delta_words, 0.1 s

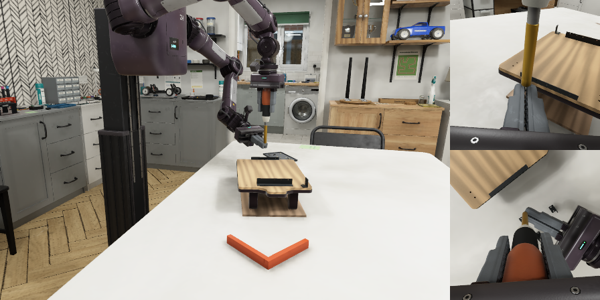R 147 141 1151, 0 100 -1, -85 0 53, 35. L 143 275 1161, 47 24 -85, -88 0 -48, 1. Base. Camera 395, 0 25 97, 100 -1 0

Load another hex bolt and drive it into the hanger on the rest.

R up 1 tipaway 0 close 34 L down 1 away 1 open 14 B500500500
